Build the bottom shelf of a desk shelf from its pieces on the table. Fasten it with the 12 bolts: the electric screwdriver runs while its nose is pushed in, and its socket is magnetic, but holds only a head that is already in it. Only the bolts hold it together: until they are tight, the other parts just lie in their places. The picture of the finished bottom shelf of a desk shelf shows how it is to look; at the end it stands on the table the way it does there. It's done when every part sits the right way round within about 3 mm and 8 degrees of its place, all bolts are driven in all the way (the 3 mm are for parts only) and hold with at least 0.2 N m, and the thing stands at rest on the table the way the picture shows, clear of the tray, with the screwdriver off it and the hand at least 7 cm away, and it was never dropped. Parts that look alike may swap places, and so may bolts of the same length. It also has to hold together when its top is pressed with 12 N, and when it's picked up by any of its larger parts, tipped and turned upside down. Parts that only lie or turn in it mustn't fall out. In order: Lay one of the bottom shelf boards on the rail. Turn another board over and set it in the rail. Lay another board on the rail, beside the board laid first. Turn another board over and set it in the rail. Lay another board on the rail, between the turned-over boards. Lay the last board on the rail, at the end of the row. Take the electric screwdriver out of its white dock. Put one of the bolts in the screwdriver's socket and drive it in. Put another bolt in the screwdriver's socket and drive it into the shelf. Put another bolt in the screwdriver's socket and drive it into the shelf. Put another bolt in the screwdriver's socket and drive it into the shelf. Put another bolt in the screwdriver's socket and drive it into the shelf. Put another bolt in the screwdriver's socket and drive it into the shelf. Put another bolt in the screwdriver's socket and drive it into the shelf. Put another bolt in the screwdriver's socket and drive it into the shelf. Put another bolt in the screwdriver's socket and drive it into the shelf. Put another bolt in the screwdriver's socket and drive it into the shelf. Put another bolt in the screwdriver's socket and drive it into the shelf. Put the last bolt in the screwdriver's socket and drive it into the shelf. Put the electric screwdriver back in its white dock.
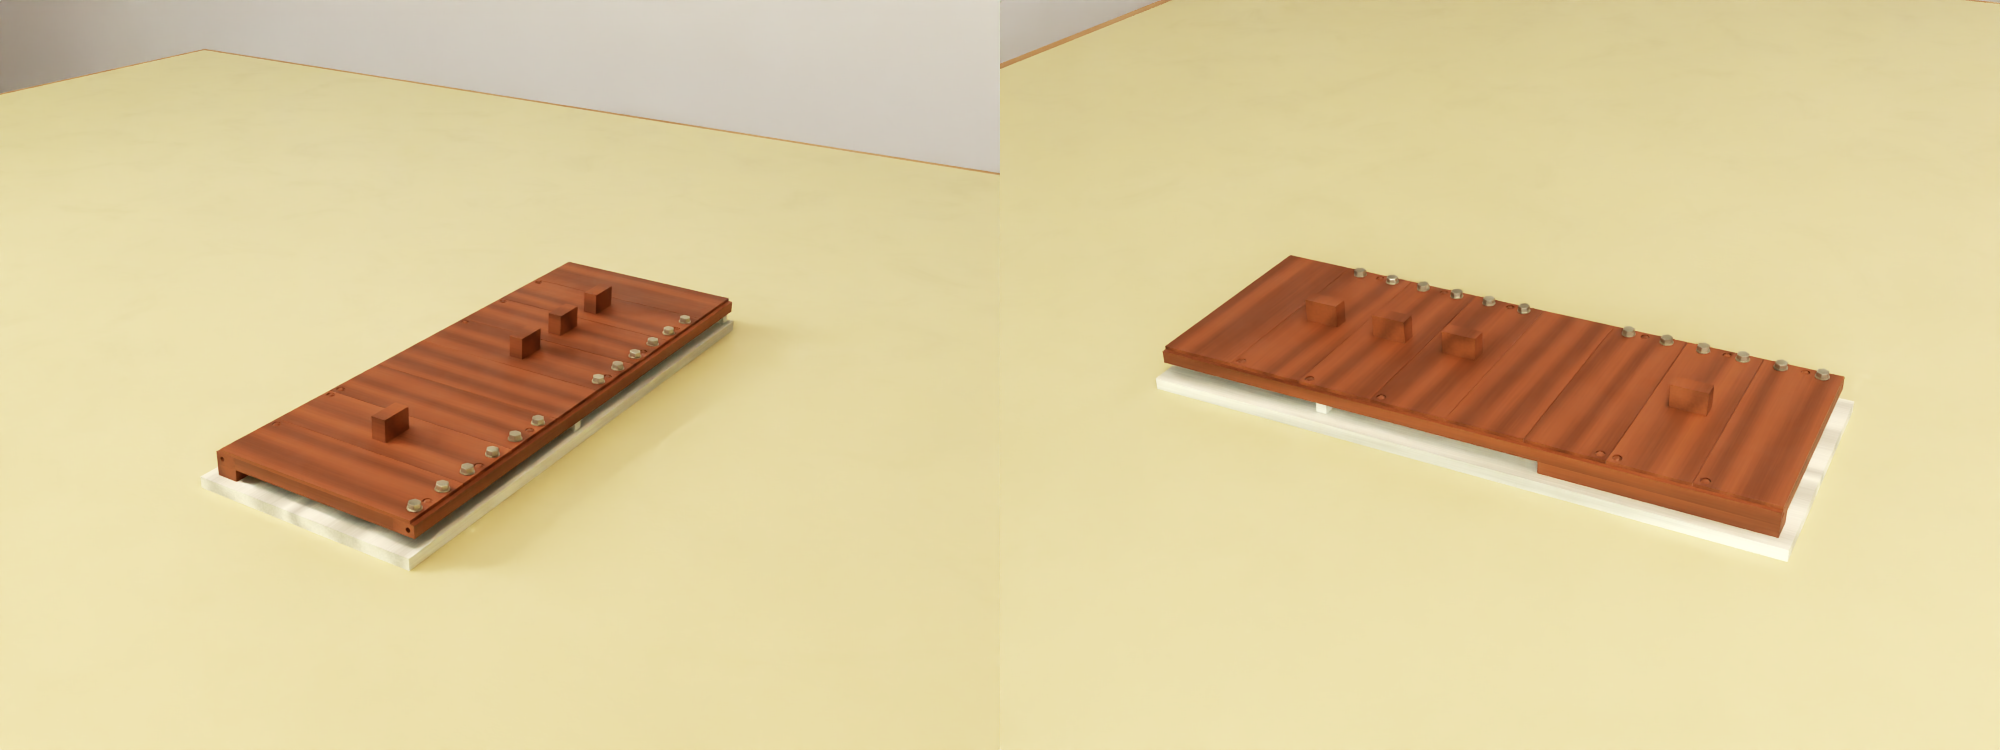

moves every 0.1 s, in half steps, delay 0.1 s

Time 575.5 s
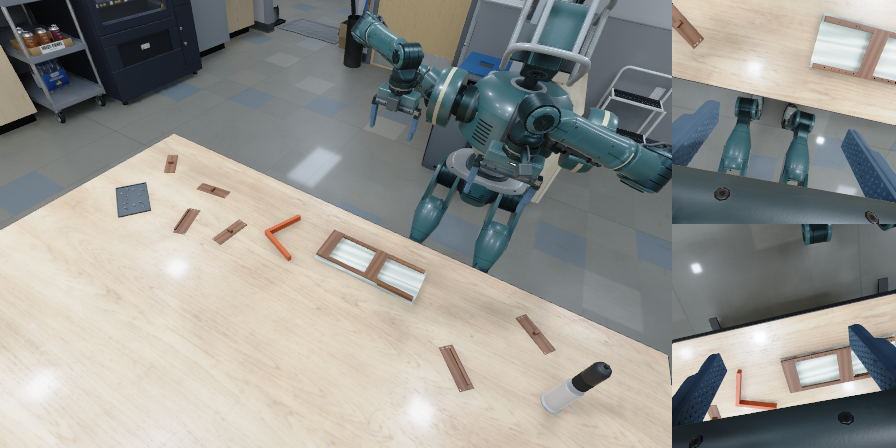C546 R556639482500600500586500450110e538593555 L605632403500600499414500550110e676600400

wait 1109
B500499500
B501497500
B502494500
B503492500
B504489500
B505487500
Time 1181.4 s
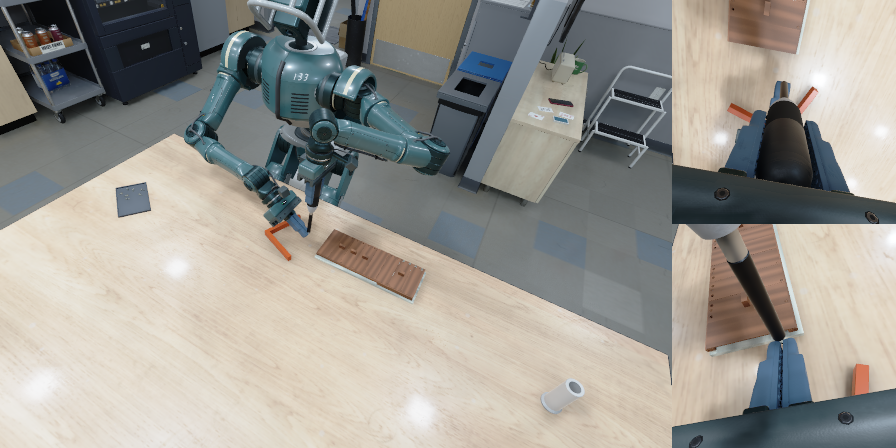C546 R498699431570559460450500413002e408670507 L501663431495600500445497417033e575631443

L500500498500526500500
R500498500498500498500 L500500500498526500500
L500500500498526500500
L500500500498528500500
L500500500498528500500
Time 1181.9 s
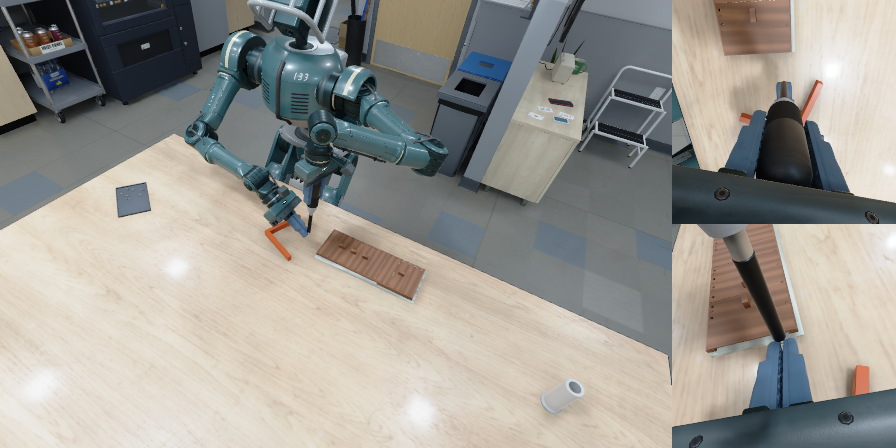C546 R499699431570558459450500413002e408670507 L502663431495600501428497431033e574631443

L500498500498526500500
L500498502498526500500
L500498502498524500500
L500500500498520500500
hold
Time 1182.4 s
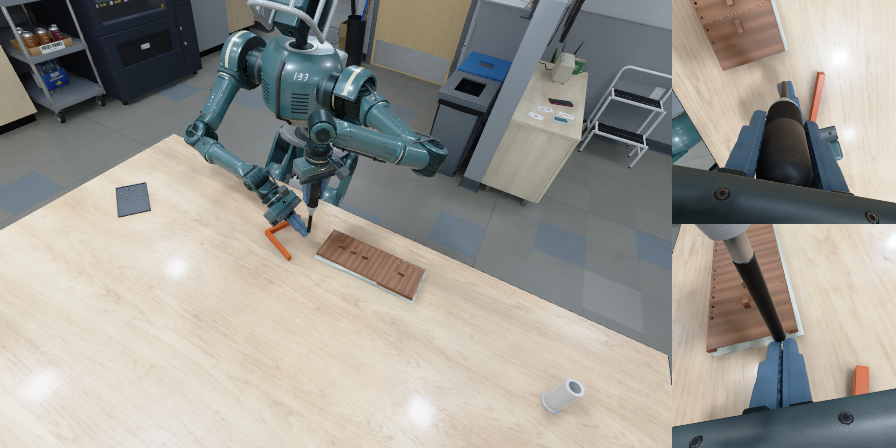C546 R499699431570558459450500413001e407670508 L501663431495600500413496452033e574632443

L500500500500500500500
L500498500500496500500
hold
hold
hold
hold
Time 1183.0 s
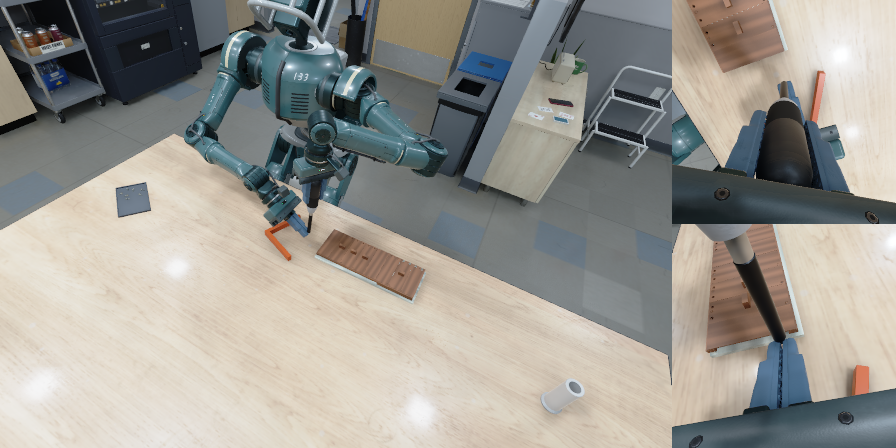C546 R499699431570558459450500413001e407670508 L501663431495600500413496451033e574632443

hold
hold
hold
hold
hold
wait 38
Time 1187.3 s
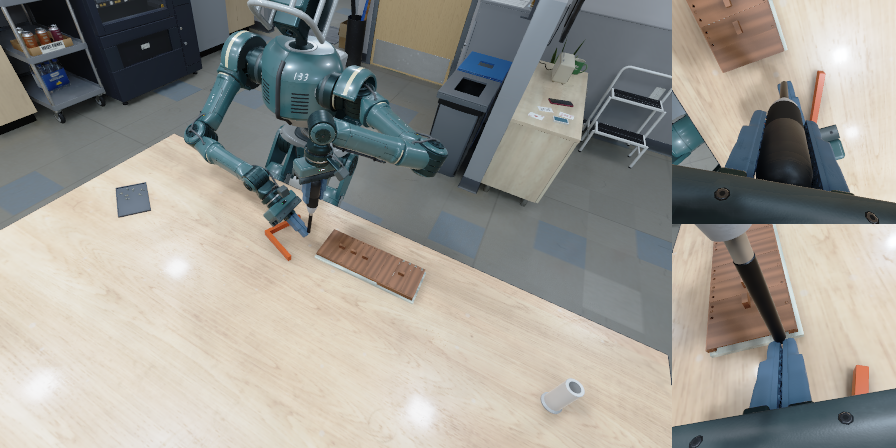C546 R499699431570558459450500413001e407670508 L501663431495600500413496451033e574632443

hold
hold
hold
hold
hold
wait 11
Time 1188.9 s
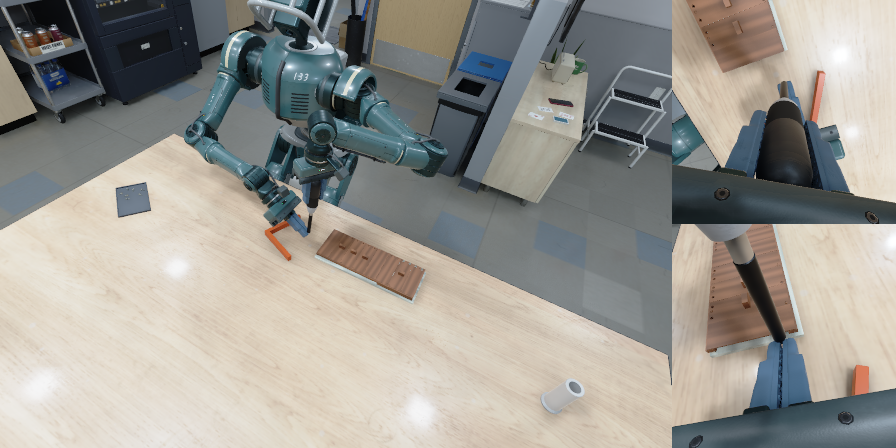C546 R499699431570558459450500413001e407670508 L501663431495600500413496451033e574632443

hold
hold
hold
hold
hold
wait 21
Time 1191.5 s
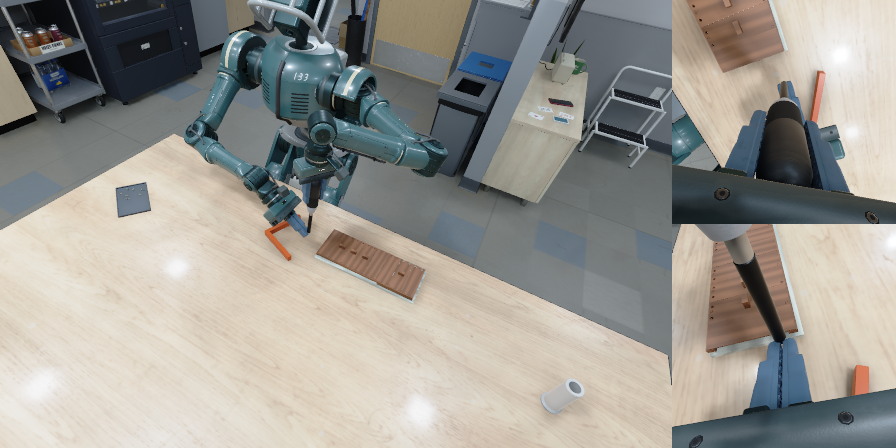C546 R499699431570558459450500413001e407670508 L501663431495600500413496451033e574632443

hold
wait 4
R500500502502500500514
R500500500502500500508
R500500500
hold
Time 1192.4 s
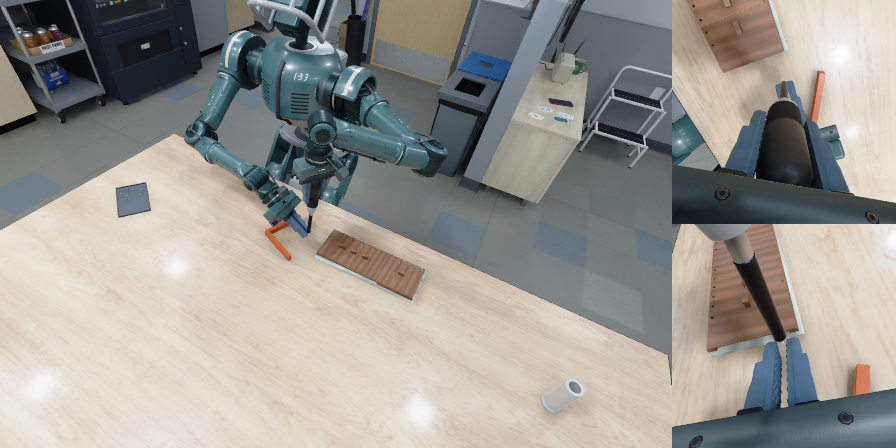C546 R499699431570559460450500413010e407670507 L501663431495600500413496451033e574632443

R498498502
R494496506 L500492502
R484490510 L508486500
R472486514502504500500 L530482494
R460482520510510496500 L556482491
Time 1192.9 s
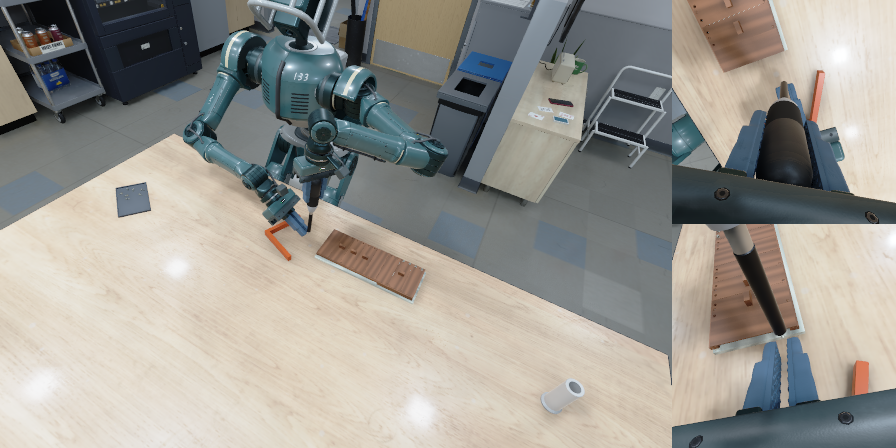C546 R496697432570559459450501414008e404670509 L503661431495600500413496451033e576631444

R444484523522520492500 L578484489500502498500
R430488525534530488500 L590488489
R422492525540536486500 L594492485500502498500
R422494525542540487500 L594496483500502496500
R422494525542544485500 L596502483
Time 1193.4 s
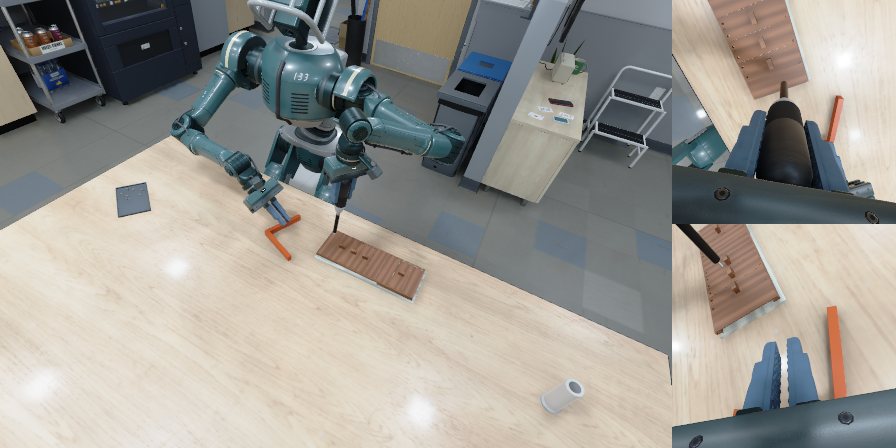C546 R478694439565563459431527433008e391670518 L525658427496600500412497452033e592628459

R422494527542544485500 L596510483
R422494527542544485500 L596516485498502498500
R420494525540544484500 L594520487498502496500
R422496525538546486500 L594522487e529492558
R424498525538548486500 L590524485500500496500
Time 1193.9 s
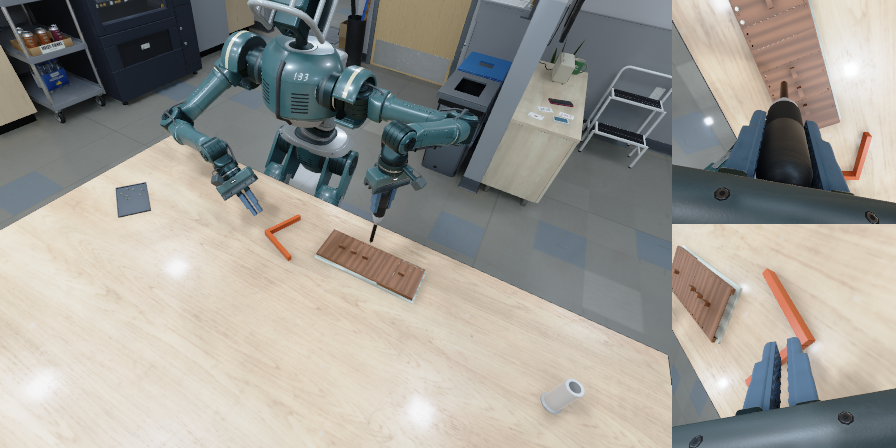C546 R456692446557571458419555482008e380669529 L552663423499600499411499454033e604624477

R422498527536548484500 L580526485
R420500529534548484500 L564528491500502498500
R420504529534548486500 L536526496
R418504527534550486500 L516524498
R418504525532550484500e473482546 L504518500
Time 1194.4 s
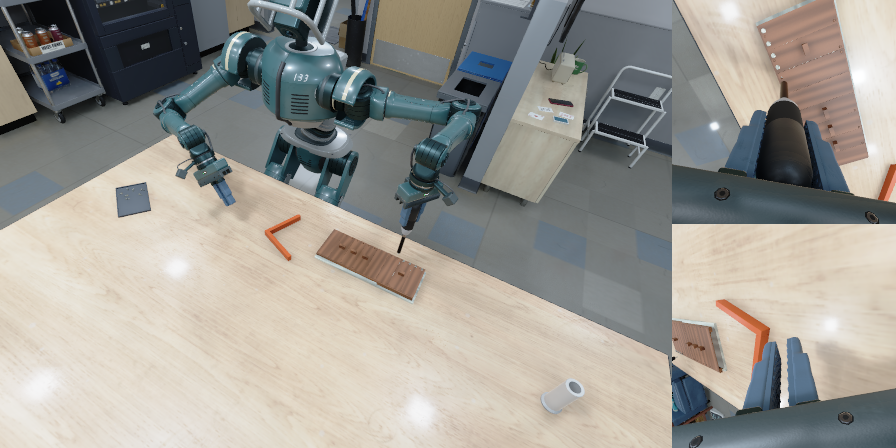C546 R435692454548577459432563538008e372667542 L568670420500600499411500455033e606622484

R420504525530550484500 L500508502e502504502
R422502525528552486500 L500502502
R424504525528552486500
R422504525528554486500
R422504525526554486500
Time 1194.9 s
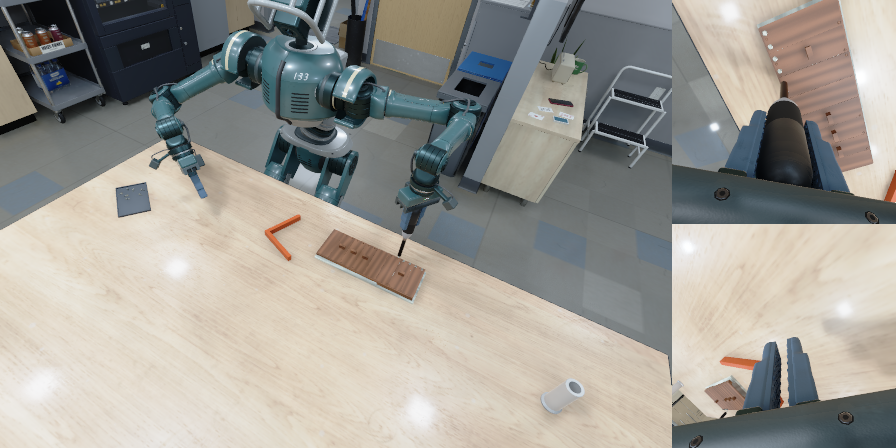C546 R413693461539583459470553579008e366662554 L569673420500600499411500454033e607623485

R420504525524554486500
R420506525524554486500
R420506525522556486500
R422508525520556486500
R420512527520558486500
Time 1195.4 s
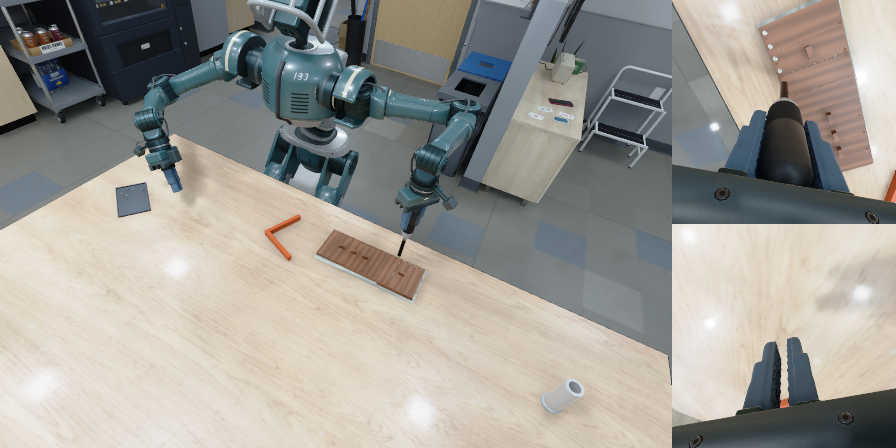C546 R391695468529587460523534591008e363658564 L569673420500600500411500454033e607623485

R420514527518558486500
R422516527518556488500
R422516527516558488500
R420516527514558488500
R418516527514560488500
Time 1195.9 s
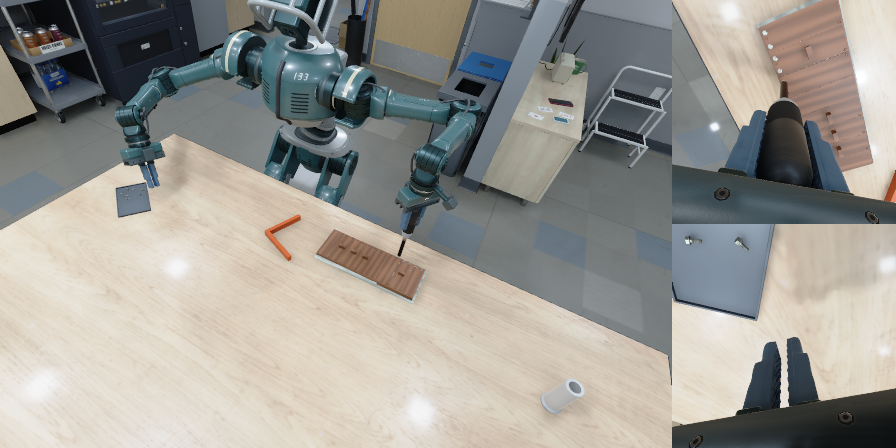C546 R370699476519590462571514569008e362655572 L569673420500600500411500454033e607623485

R418516525512560488500
R424518523510554488500
R442524519508542492500
R462528514504528496500
R482526506502514498500
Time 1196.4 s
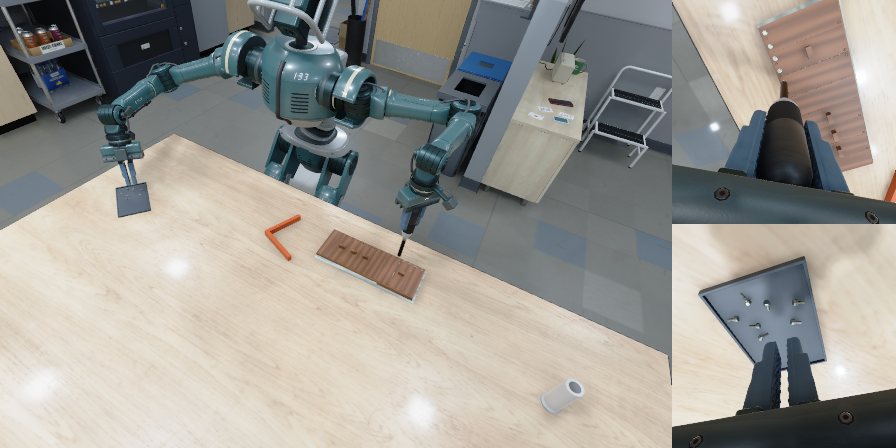C546 R351704482510593464596501528008e362655575 L569673420500600500411500454033e607623485

R496520502
R502512500
hold
hold
hold
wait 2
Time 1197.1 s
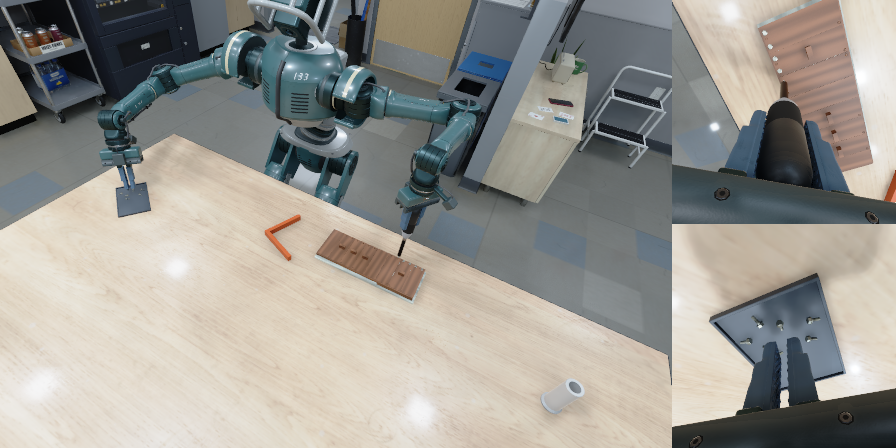C546 R350708482509593464597500525008e362655575 L569673420500600500411500454033e607623485

hold
hold
hold
hold
hold
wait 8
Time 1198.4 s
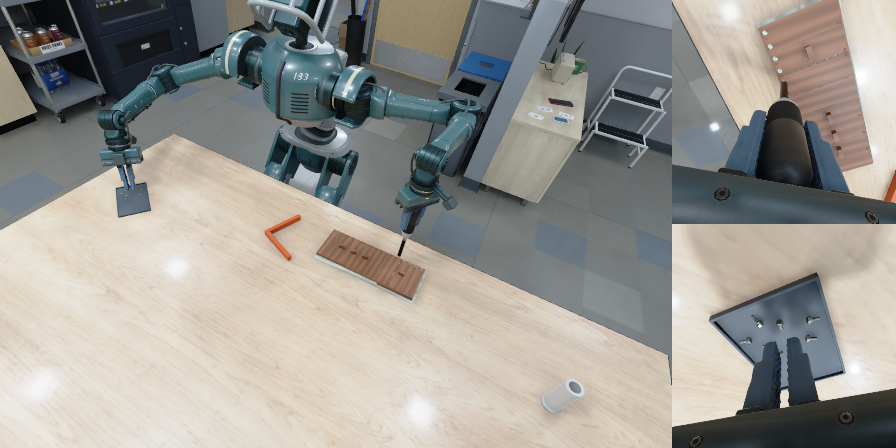C546 R350708482509593464597500525008e362655575 L569673420500600500411500454033e607623485

hold
hold
hold
hold
hold
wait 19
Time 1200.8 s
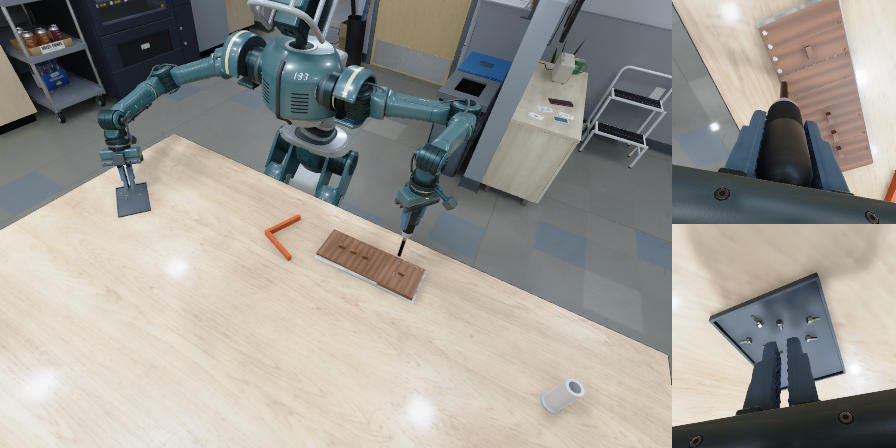C546 R350708482509593464597500525008e362655575 L569673420500600500411500454033e607623485

hold
hold
hold
hold
hold
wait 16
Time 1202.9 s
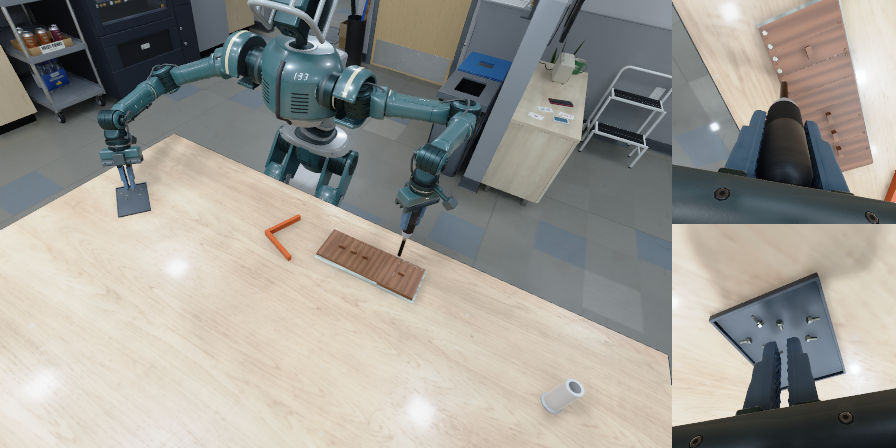C546 R350708482509593464597500525008e362655575 L569673420500600500411500454033e607623485

hold
hold
hold
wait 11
R500504500 L500500500
R500512498 L500504500
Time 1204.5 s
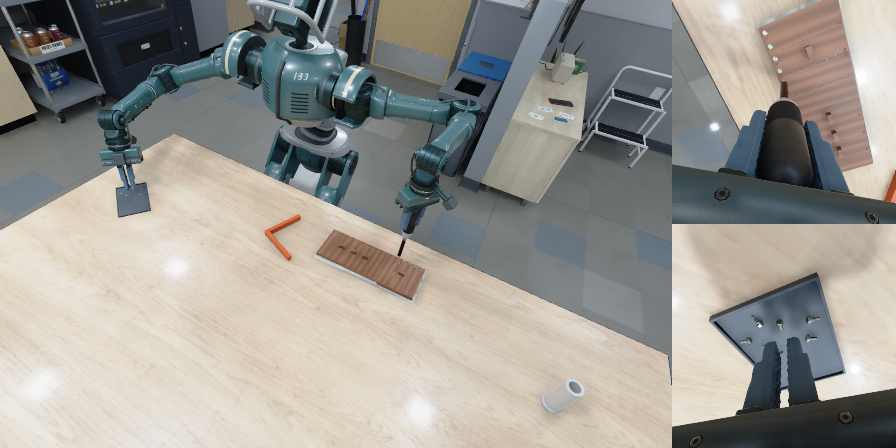C546 R350708482509593464597500525008e362656575 L569673420500600499411500454033e607623485

R500518498 L500506500
R500520500 L500506500
R500516502 L500504500
R500512502
L500500498
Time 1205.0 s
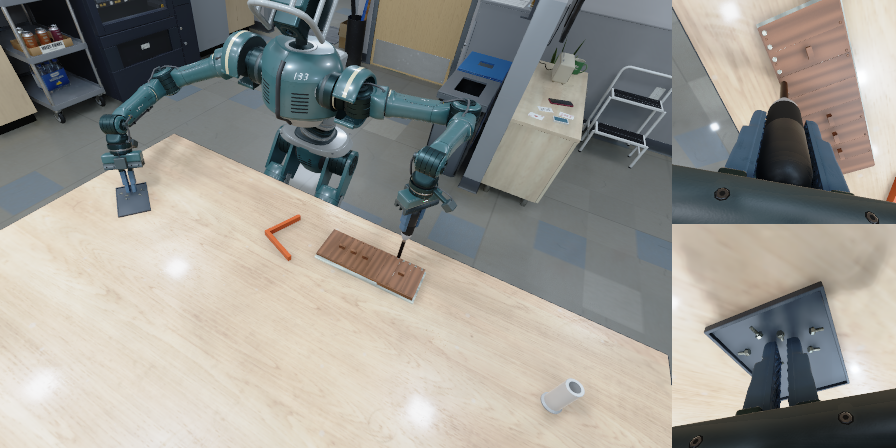C546 R350712482509593464597500525008e363657574 L569674420500600500411500454033e607623485

R500504500500500500492
L500498500
L502498502
L500498504
L498498504
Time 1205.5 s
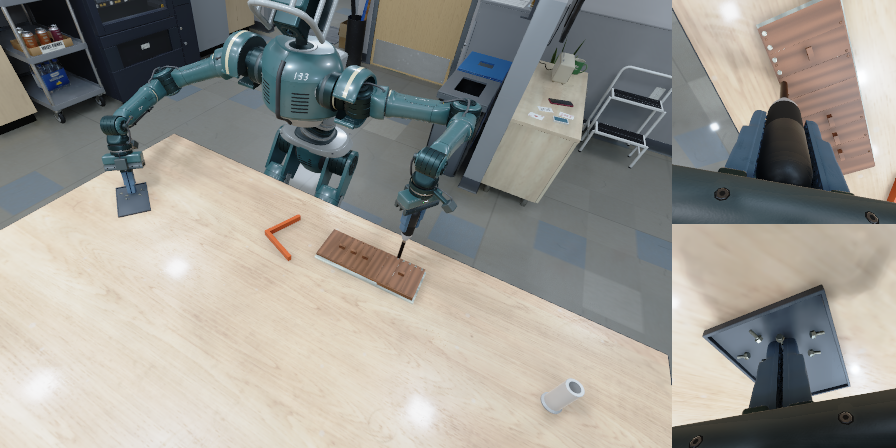C546 R350712482509593464597500525002e363657574 L569675420500600499411500454033e607623485

hold
L496498500
hold
L498498498
L500500498
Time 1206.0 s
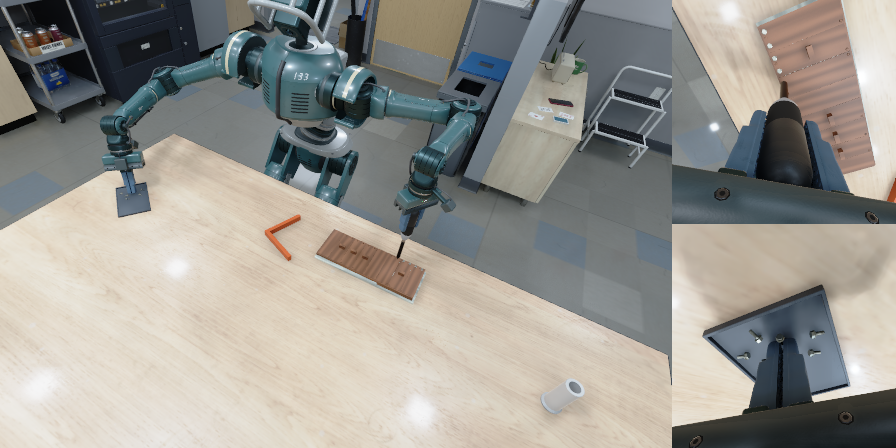C546 R350712482509593464597500525002e363657574 L568675421500600499411500454033e607623485

hold
L500500500
hold
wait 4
L500498500
hold
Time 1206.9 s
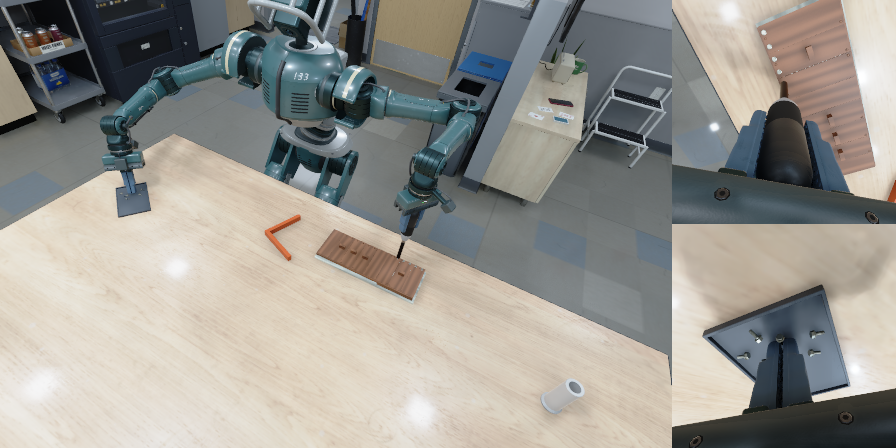C546 R350712482509593464597500525002e363657574 L568675420500600499411500454033e607623485

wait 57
R500502500
R500494500 L500500502
R502484500500498500500
R512472498498492502500 L500502502
R524466492496482504500 L500504502
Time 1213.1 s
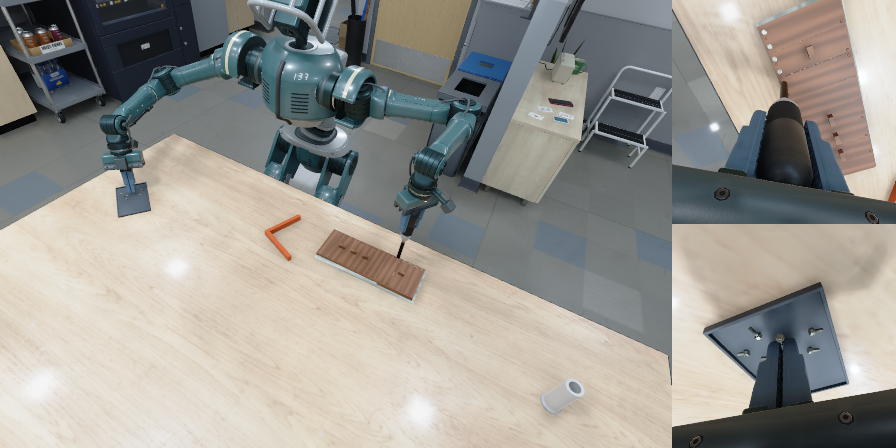C546 R350710482509593464596501526002e362656575 L568675421500600499411500454033e607623485

R546472483494466506500 L500506500
R568480475492450510500 L500508500
R580486471490442512500 L500510500
R584486473488440512500 L500510500
R584484473486440512500 L500510500
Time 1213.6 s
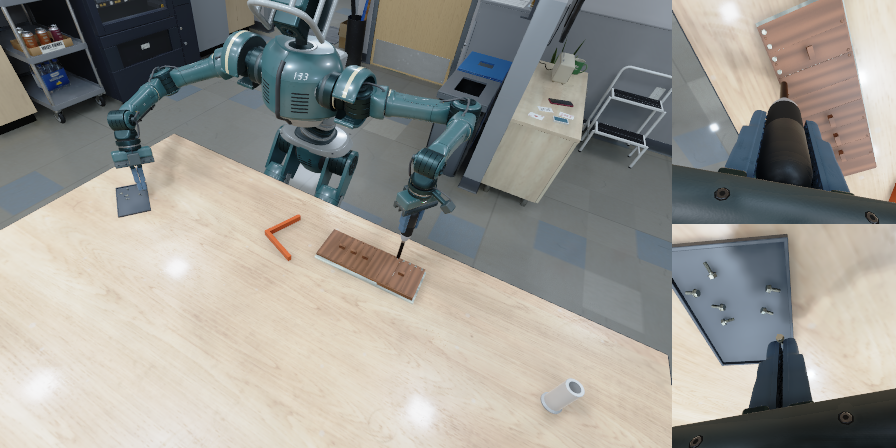C546 R366704476517591462578511562002e362657571 L568676421500600499411500454033e607623485

R582482473484440512500 L502510500
R580482473484442512500 L502510500
R582486473482442514500
R582490475480442514500 L500510500
R580492475480444514500e504508470 L500510500
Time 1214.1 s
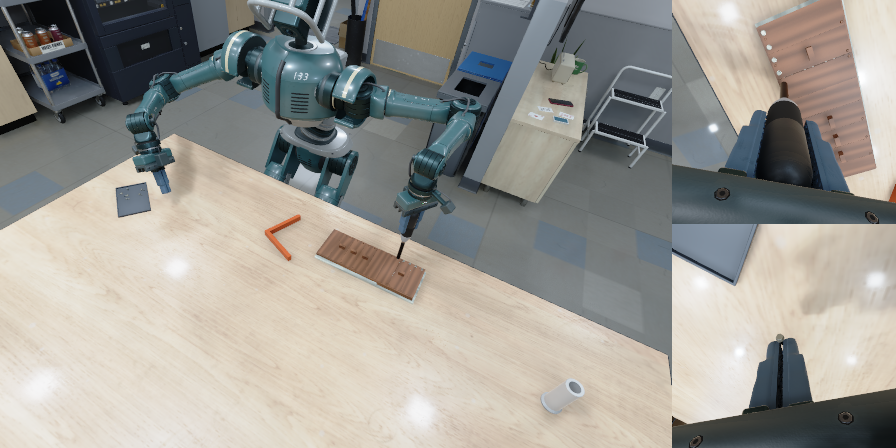C546 R389700469527588461531531590002e364661564 L569676420500600499411500454033e607623485

R580492473478444514500
R580492471476444514500
R582494471476444514500
R582496473476446514500
R580494473474446514500
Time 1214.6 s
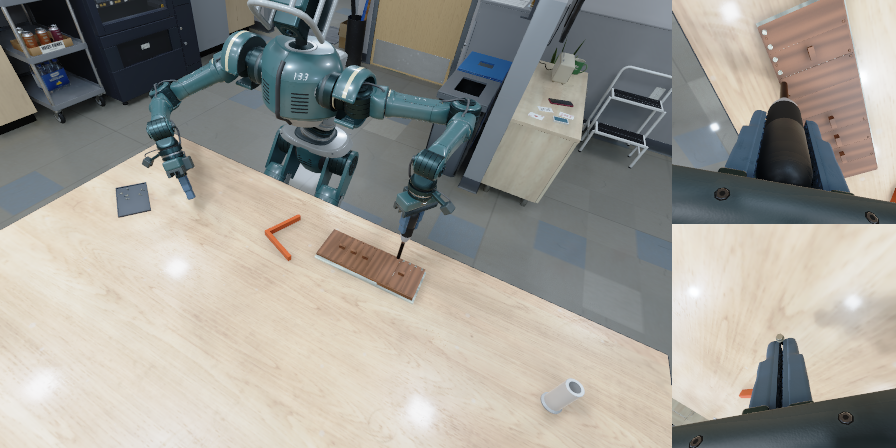C546 R408698462537584459482549585002e366663555 L569677420501600499411500454033e607623485

R580494473472446514500
R582494473470448514500 L500508500
R580496475470450514500
R580496473468448516500
R580498473468448516500 L502508500
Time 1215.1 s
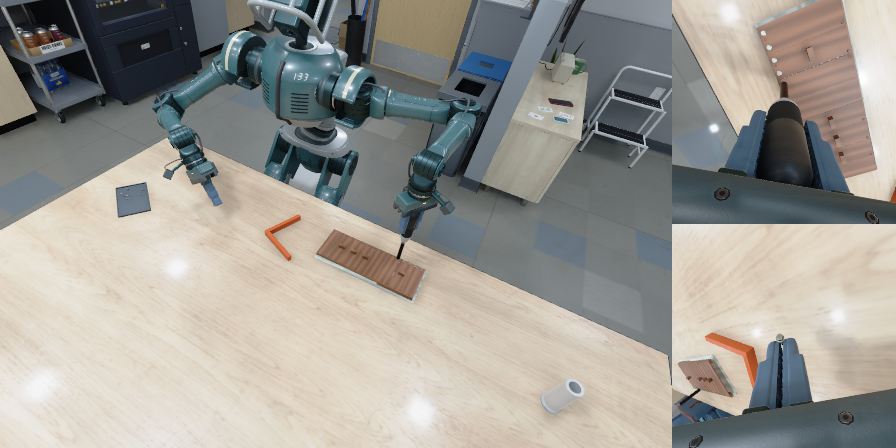C546 R433697454547578459436563545002e373668541 L568677421500600499411500454033e607623485

R580498471466450516500 L500510498
R578498473464452514500
R578500475464452514500
R580504475464452516500
R580504473462454516500
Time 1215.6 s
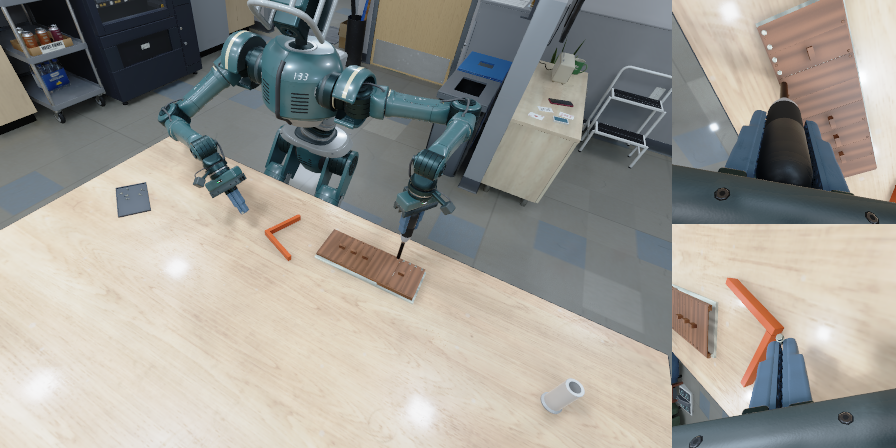C546 R455696447556572459419557489002e382671528 L568677420501600499411500454033e607623485

R578504473462454516500
R578504473460456516500
R580506475460456514500 L500512500
R580506475458458513500
R578506473458460513500
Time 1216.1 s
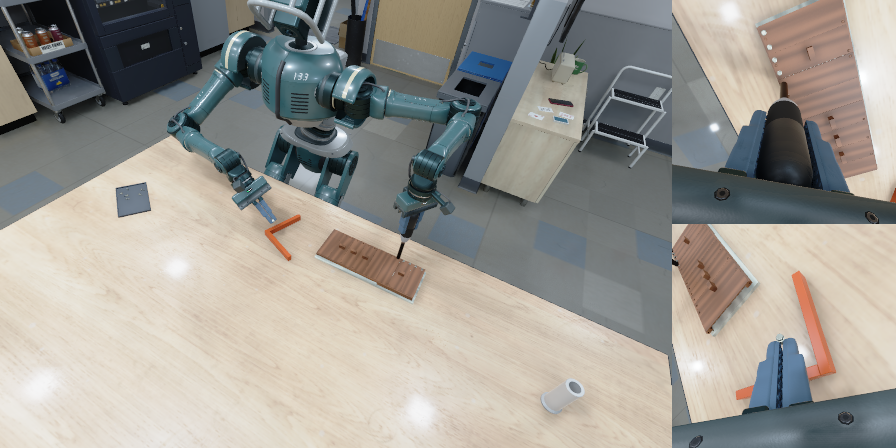C546 R477697440565565459429532437002e393672517 L568677420500600499411500454033e607623485

R572506475460462514500
R562504479466468512500
R542502487476478508500
R524500492484488504500
R510500496492494502500
